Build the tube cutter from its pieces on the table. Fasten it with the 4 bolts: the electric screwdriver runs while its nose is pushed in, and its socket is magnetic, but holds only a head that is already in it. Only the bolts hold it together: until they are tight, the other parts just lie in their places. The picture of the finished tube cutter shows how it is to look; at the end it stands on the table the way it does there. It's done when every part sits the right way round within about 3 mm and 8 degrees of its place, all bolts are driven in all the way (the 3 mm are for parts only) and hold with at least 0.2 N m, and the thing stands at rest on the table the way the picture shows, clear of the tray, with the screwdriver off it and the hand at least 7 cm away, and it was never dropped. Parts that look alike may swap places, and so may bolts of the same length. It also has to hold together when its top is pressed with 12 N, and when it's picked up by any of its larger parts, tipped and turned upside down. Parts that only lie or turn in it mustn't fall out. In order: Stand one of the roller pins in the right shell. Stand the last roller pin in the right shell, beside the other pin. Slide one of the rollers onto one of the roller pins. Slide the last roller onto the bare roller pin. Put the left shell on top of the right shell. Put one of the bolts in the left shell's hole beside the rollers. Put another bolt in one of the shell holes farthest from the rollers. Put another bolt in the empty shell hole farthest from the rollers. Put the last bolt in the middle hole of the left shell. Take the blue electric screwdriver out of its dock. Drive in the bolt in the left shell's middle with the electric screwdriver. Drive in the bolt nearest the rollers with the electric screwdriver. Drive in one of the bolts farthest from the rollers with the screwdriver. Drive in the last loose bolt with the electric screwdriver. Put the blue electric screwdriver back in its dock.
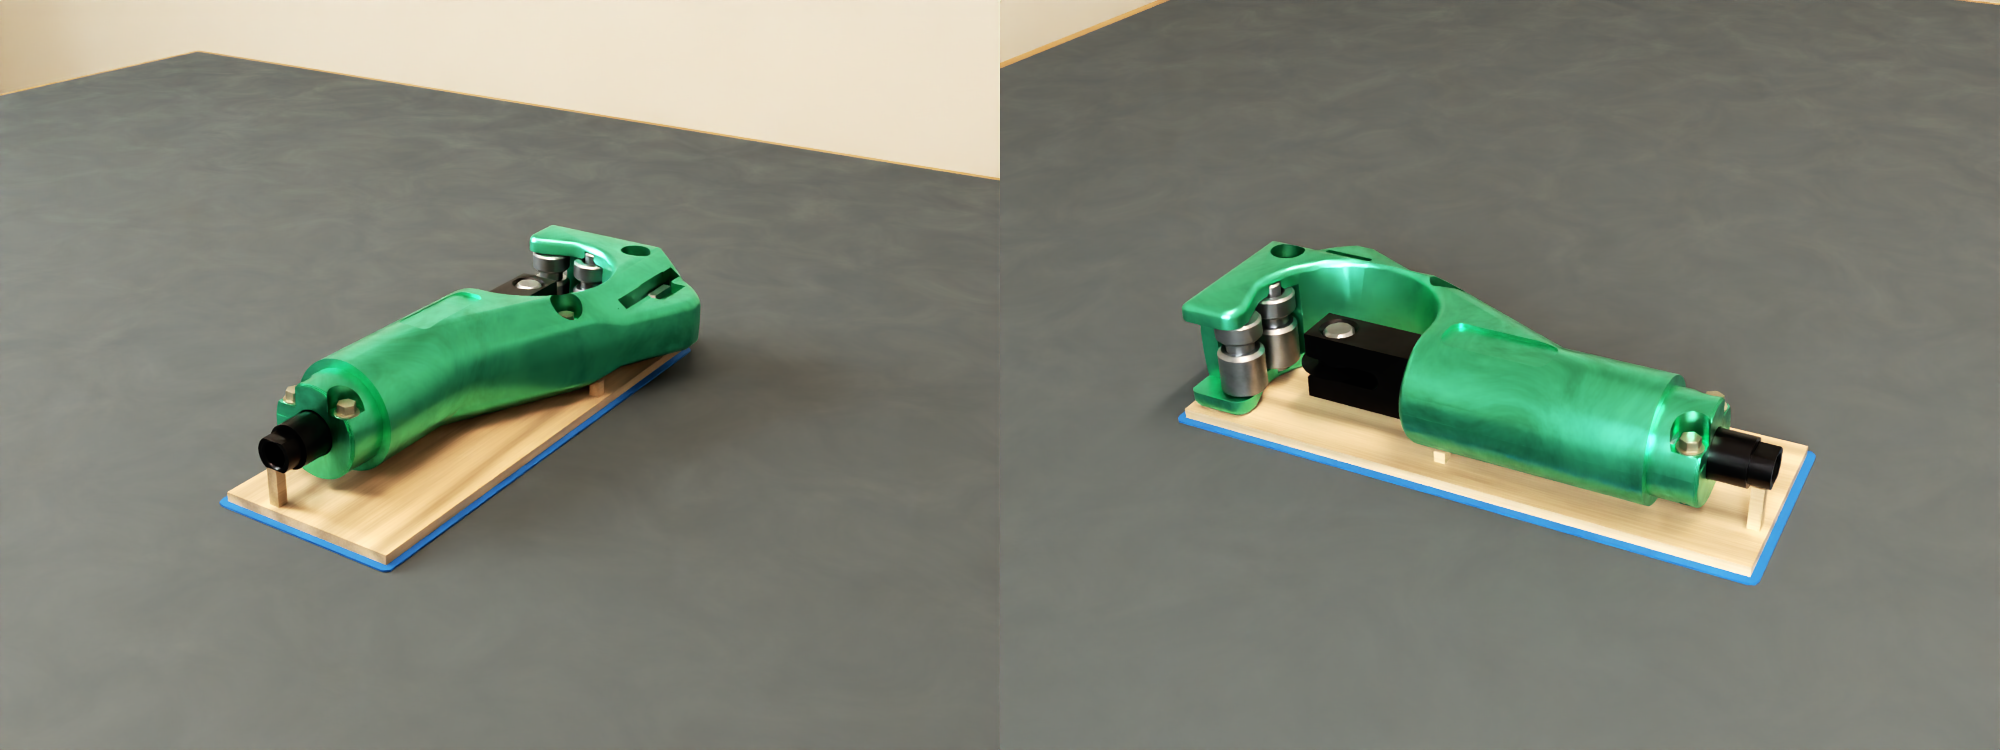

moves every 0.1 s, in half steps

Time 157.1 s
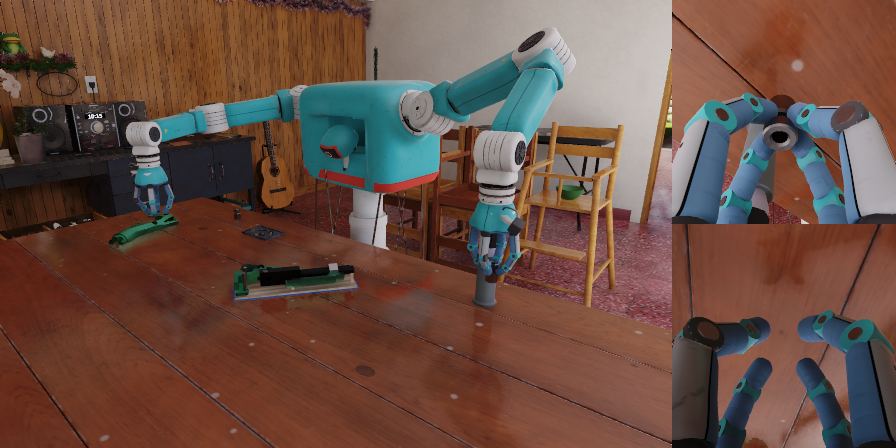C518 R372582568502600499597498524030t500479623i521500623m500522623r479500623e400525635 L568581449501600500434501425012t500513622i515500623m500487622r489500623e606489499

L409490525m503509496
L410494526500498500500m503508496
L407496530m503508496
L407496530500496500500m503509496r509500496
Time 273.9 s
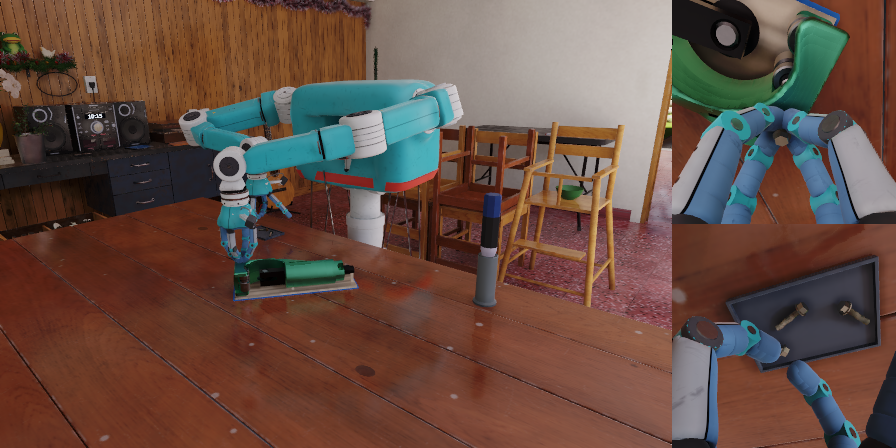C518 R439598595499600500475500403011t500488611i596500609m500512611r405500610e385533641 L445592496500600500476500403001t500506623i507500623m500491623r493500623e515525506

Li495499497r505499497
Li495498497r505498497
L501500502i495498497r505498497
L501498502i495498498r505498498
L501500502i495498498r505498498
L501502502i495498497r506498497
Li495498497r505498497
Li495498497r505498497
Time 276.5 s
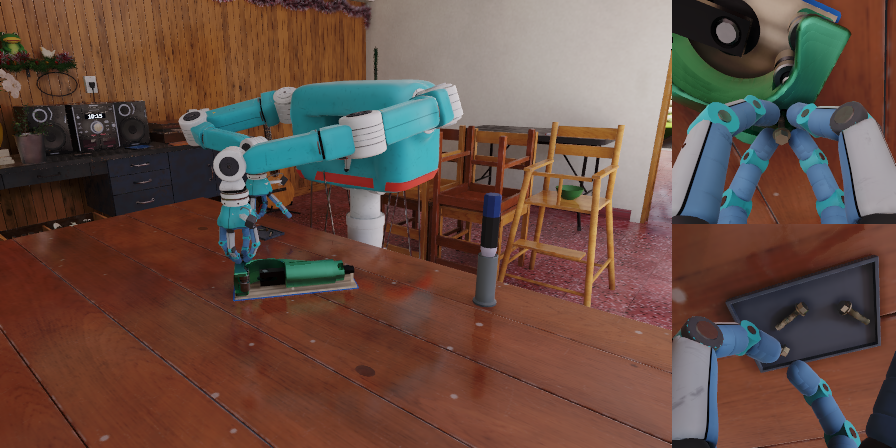C518 R439598595499600500475500403011t500488611i596500609m500512611r405500610e385533641 L445592496500600500476500403013t500514623i515500623m500487623r485500623e515525506

L502492499t500507502i503500501
L502492501t500503501i500500499r501500500
Lt500495498i494500497m500505497r507500497
L501494502t500493497
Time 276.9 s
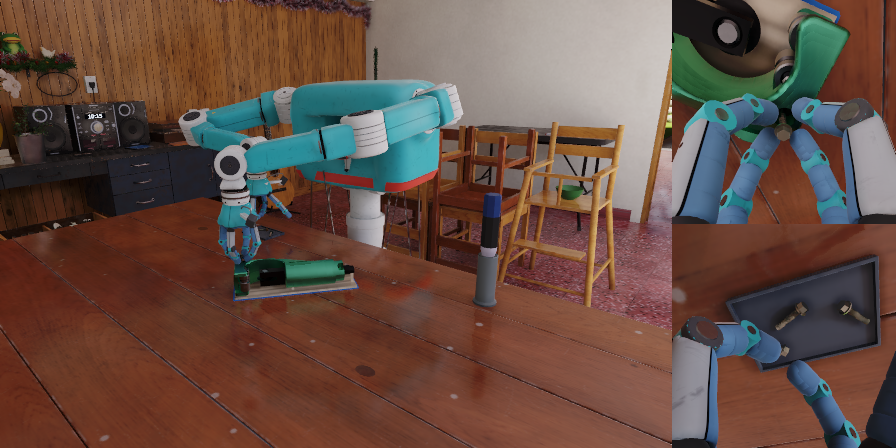C518 R439598595499600500475500403011t500488611i596500609m500512611r405500610e385533641 L445591496499600501476500403013t500515623i513500622m500488622r487500622e516525506

Li496500499m500504498
hold
Lt500499500
hold
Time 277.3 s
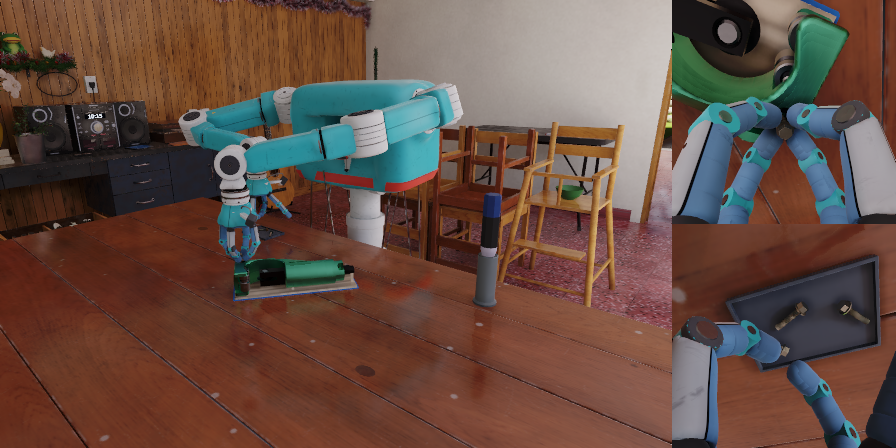C518 R439598595499600500475500403011t500488611i596500609m500512611r405500610e385533641 L445591496499600501476500403009t500512622i512500621m500490621r489500621e516525506

hold
hold
Li498500499
Lt500498500r501500500
hold
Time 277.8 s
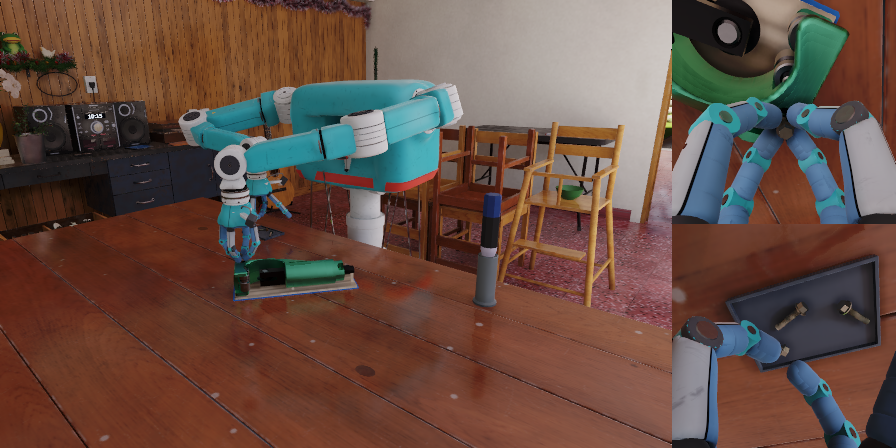C518 R439598595499600500475500403011t500488611i596500609m500512611r405500610e385533641 L445591496499600501476500403009t500512622i511500621m500490621r489500621e516525506

hold
Lm500502499r502500499
Li499500500m500500501r501500500
Lt500503501i503500502m500496502r497500502
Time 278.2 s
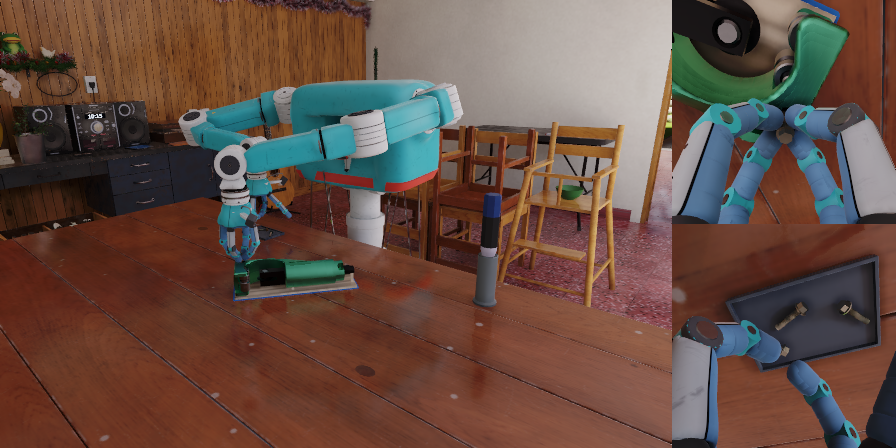C518 R439598595499600500475500403011t500488611i596500609m500512611r405500610e385533641 L445591496499600501476500403006t500511622i510500621m500491621r490500621e516525506

hold
L500498500i503500502
L500500500499500498500t500500501i501500501m500499501r500500501
Lt500495500i496500500m500504500r505500500
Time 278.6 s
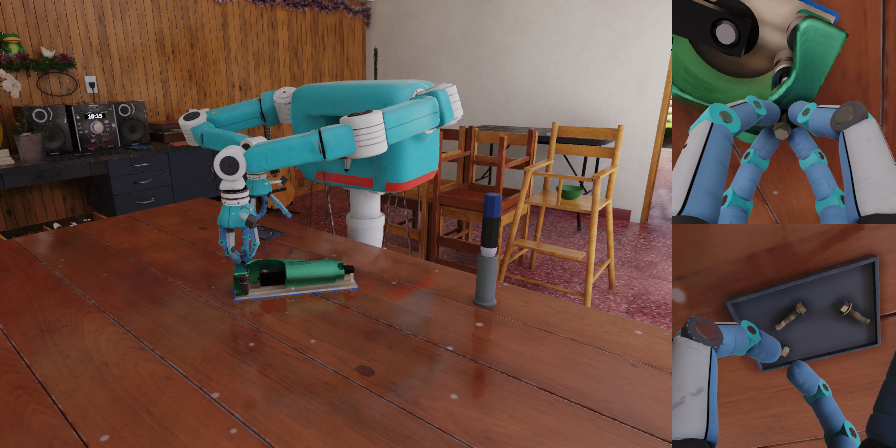C518 R439598595499600500475500403011t500488611i596500609m500512611r405500610e385533641 L445592496500600501476500403013t500513623i513500623m500487623r487500623e515525506

Li495500500
Lt500494500i495500500m500505500r506500500
Lt500495500i495500500m500505500r506500500
Lt500495500i495500500m500505500r506500500
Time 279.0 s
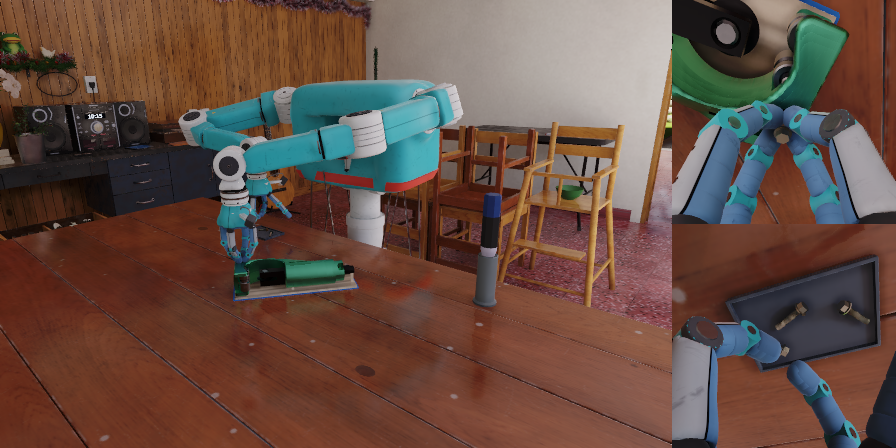C518 R439598595499600500475500403011t500488611i596500609m500512611r405500610e385533641 L445592496500600500476500403003t500508624i509500624m500491624r492500624e515525506

Lt500498499i498500499m500502499r503500499
Lt500495497i493500496m500507496r507500496
hold
Li494500496r506500496
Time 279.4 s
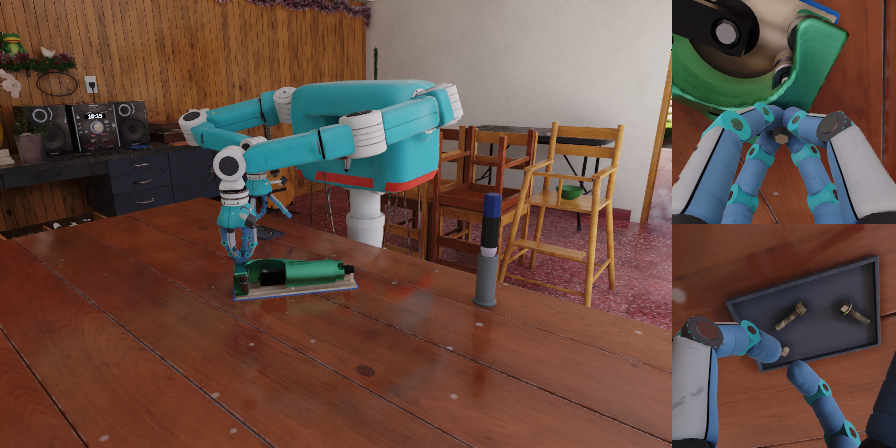C518 R439598595499600500475500403011t500488611i596500609m500512611r405500610e385533641 L445592496500600500476500403001t500506624i508500624m500492624r493500624e515525506

Lt500496498
Li495500497
hold
L501492502
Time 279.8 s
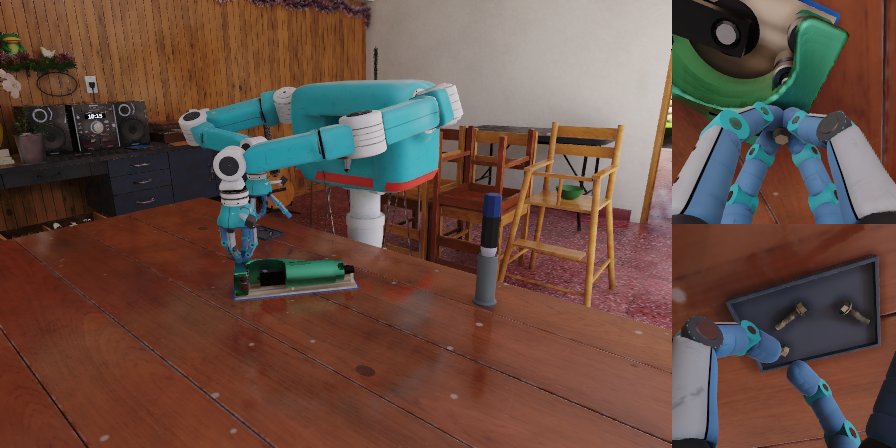C518 R439598595499600500475500403011t500488611i596500609m500512611r405500610e385533641 L445592496500600500476500403001t500506624i508500623m500492624r493500623e515525506

L501486502
L502484501
L502484501
L500484500
